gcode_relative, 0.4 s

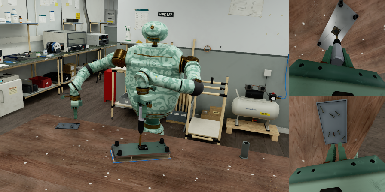R 271 -471 835, 0 1 -100, -90 -44 -1, 10. L 487 65 1010, 0 1 -100, 63 78 0, 29. Base. Camera 1757 454 1515, -92 -27 -29, -30 95 5

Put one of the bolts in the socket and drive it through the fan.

T1 G91 G1 X-5.5 Y-18.5 Z-29.0 A-0.1 B0.0 C12.5 S10.3
T2 G91 G1 X-0.4 Y0.0 Z-0.3 A0.0 B0.0 C0.0 S19.2
